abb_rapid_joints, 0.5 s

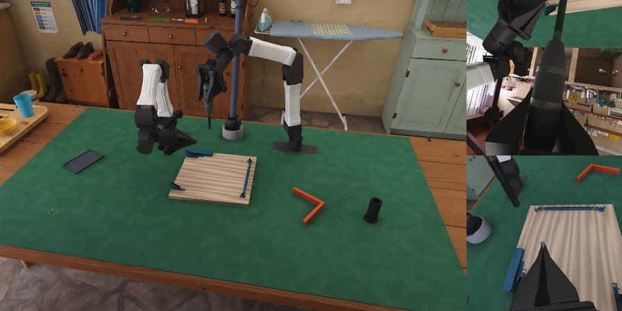R joints 8 15 108 71 35 74, 315 -98 151, -25 79 -55, 95 30 0, 1. L joints 69 6 67 56 127 25, 291 -53 327, 78 -36 -50, 42 91 0, 35. Camera 1441 267 916, -80 -15 -58, -18 98 0
T_ROB_R: MoveAbsJ [8.1,14.5,107.7,71.5,34.7,73.5], vmax, fine, tool0;
T_ROB_R: g_MoveTo 1.4;
T_ROB_L: MoveAbsJ [68.7,6.1,66.7,56.0,126.7,25.5], vmax, fine, tool0;
T_ROB_L: g_MoveTo 34.9;

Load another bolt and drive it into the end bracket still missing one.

T_ROB_R: MoveAbsJ [17.3,13.1,112.0,67.4,28.6,75.9], vmax, fine, tool0;
T_ROB_R: g_MoveTo 0.0;
T_ROB_L: g_MoveTo 24.9;
